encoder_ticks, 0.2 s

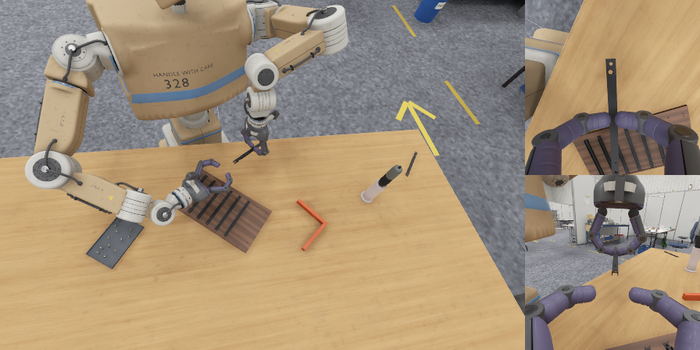R joints 64 37 -87 85 -22 51 137, 358 -26 896, -27 96 -8, 96 27 1, 34, tips 0 -26 130, 0 25 131. L joints 119 7 -107 111 -68 20 27, 330 95 897, 0 1 -100, 97 24 0, 4, tips 0 11 130, 0 -9 130. Torso joints 423. Base. Camera 756 -212 1637, -38 33 -86, 49 87 12
2780,2464,1059,3020,1802,2632,3602,34,0,-26,130,0,25,131,3405,2130,828,3306,1271,2277,2354,4,0,11,130,0,-9,130,423,0,0,2048

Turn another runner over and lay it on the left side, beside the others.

2731,2411,1091,3014,1830,2603,3614,33,0,-25,130,0,24,131,3403,2124,834,3305,1273,2274,2374,0,0,6,127,0,-2,126,423,0,0,2048
